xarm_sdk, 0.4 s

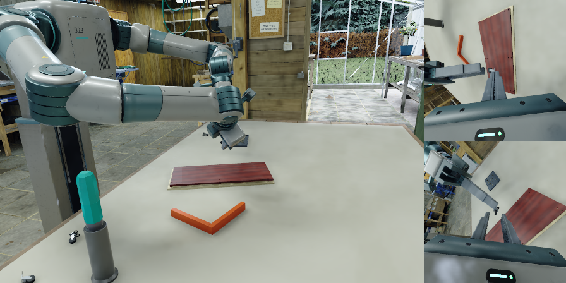R 608 -66 881, -31 76 -57, 65 -27 -71, 34. L 607 -10 874, 22 -53 -82, -31 76 -57, 0. Base. Camera 882 -897 1156, -33 89 -30, 94 33 -5
right.set_servo_cartesian([607.6, -65.7, 881.5, -128.9, -23.9, 40.4])
right.set_gripper_position(226)
left.set_servo_cartesian([607.2, -10.3, 874.1, -145.0, 0.0, -157.9])
left.set_gripper_position(2)
base.move(0.0, 0.0, 0.0)

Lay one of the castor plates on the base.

right.set_servo_cartesian([602.0, -57.0, 873.6, -128.9, -23.9, 40.4])
right.set_gripper_position(123)
left.set_servo_cartesian([607.2, -10.3, 874.1, -145.0, 0.0, -158.0])
left.set_gripper_position(0)
base.move(0.0, 0.1, 0.0)
